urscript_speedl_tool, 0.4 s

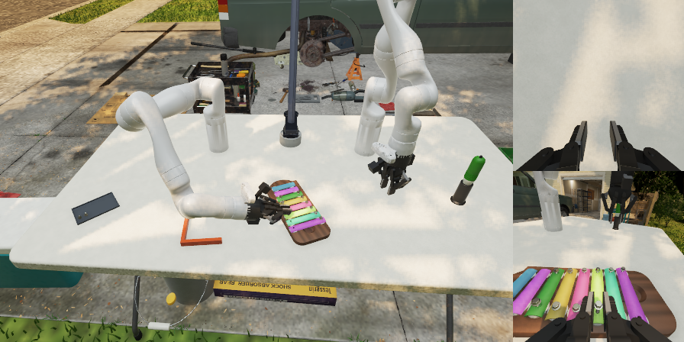R 66 735 710, 89 36 27, 32 -7 -95, 11. L 415 679 755, 0 100 0, -33 0 95, 30. Camera 790, -2 62 78, 100 3 0

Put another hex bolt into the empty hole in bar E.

speedl(in_tool([-0.007, 0.000, 0.002, 0.00, 0.00, 0.00]), a=5) # right
rq_move(234) # right
speedl(in_tool([0.000, 0.000, 0.000, 0.00, 0.00, 0.00]), a=5) # left
rq_move(166) # left
